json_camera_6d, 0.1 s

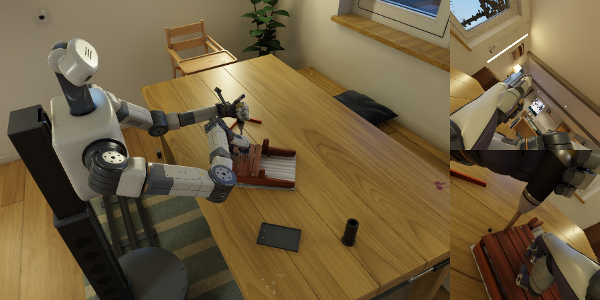R 69 24 1502, 7 77 63, 93 -27 23, 7, tips 18 31 106, 18 63 107, 6 43 74, -10 40 66, -21 39 59. L 48 -149 1405, -18 44 -88, -91 26 31, 0, tips 69 -93 80, 22 -49 86, 5 -42 80, -11 -41 78, -29 -45 74. Base. Camera 1037, -7 -77 -63
{"right": {"position": [0.069, 0.024, 1.502], "rotation": [-0.353, -0.573, 0.740, 0.933, -0.274, 0.233], "gripper": 0.007, "thumb": [0.018, 0.031, 0.106], "index": [0.018, 0.063, 0.107], "middle": [0.006, 0.043, 0.074], "ring": [-0.010, 0.040, 0.066], "little": [-0.021, 0.039, 0.059]}, "left": {"position": [0.048, -0.149, 1.405], "rotation": [-0.371, -0.858, -0.356, -0.912, 0.264, 0.314], "gripper": 0.000, "thumb": [0.069, -0.093, 0.080], "index": [0.022, -0.049, 0.086], "middle": [0.005, -0.042, 0.080], "ring": [-0.011, -0.041, 0.078], "little": [-0.029, -0.045, 0.074]}, "base": [0.000, 0.000, 0.000]}

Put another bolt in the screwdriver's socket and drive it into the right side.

{"right": {"position": [0.069, 0.024, 1.502], "rotation": [-0.353, -0.572, 0.740, 0.933, -0.273, 0.234], "gripper": 0.007, "thumb": [0.018, 0.031, 0.106], "index": [0.018, 0.063, 0.107], "middle": [0.006, 0.044, 0.074], "ring": [-0.010, 0.040, 0.065], "little": [-0.021, 0.039, 0.060]}, "left": {"position": [0.049, -0.147, 1.408], "rotation": [-0.364, -0.860, -0.358, -0.916, 0.259, 0.308], "gripper": 0.000, "thumb": [0.065, -0.095, 0.080], "index": [0.022, -0.047, 0.083], "middle": [0.005, -0.042, 0.076], "ring": [-0.011, -0.041, 0.074], "little": [-0.029, -0.044, 0.072]}, "base": [0.000, 0.000, 0.000]}
